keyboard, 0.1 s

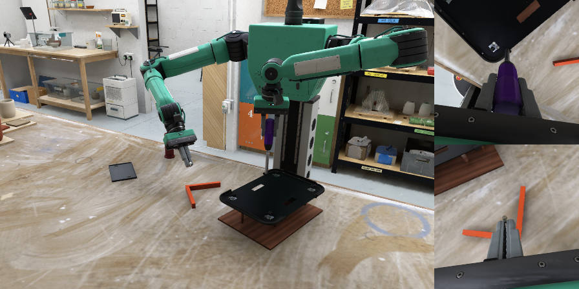R -98 542 1140, 37 70 -61, -87 2 -49, 2. L 178 411 1110, 0 100 5, -99 0 11, 29. Base. Camera 650, 0 38 92, 100 -1 0

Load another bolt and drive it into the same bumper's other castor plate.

R> d16 r3 s10 k3 q6 l2 z2 L> x29
